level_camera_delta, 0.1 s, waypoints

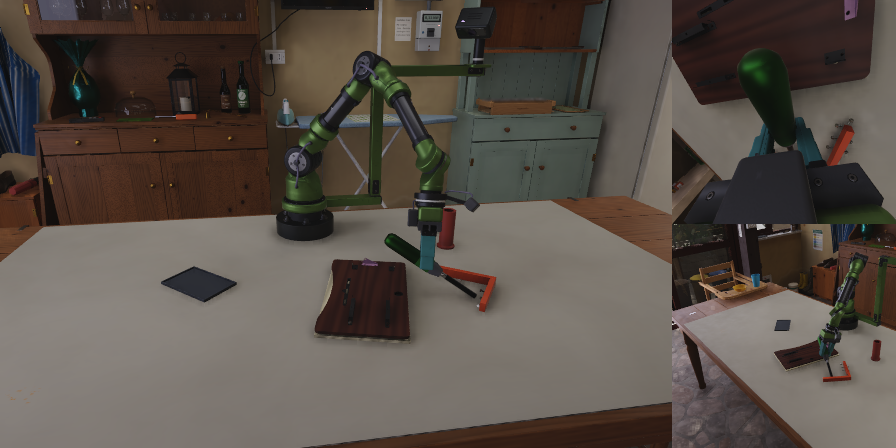R 197 437 892, -5 96 -27, 16 28 95, 32. Camera 507, 0 36 93, 100 0 0

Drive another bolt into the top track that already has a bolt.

R502499506506510498490
